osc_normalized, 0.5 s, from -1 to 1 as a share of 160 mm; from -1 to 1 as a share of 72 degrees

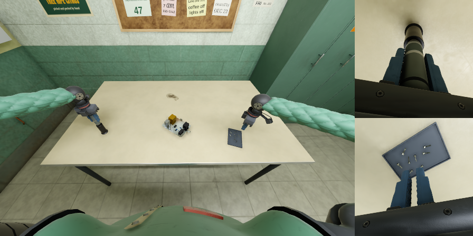R 606 -437 128, 0 1 -100, -81 58 1, 10. L 671 544 140, 0 0 -100, 0 -100 0, 30. Base. Head -1 47. Camera 139 0 734, 67 -1 -74, -1 -100 0

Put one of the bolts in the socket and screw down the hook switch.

[0.280, 0.010, -0.437, 0.007, -0.005, 0.307, 0.82, 0.002, 0.000, -0.002, 0.000, 0.000, 0.000, 1.00, 0.000, 0.000, 0.000, 0.000, 0.000]
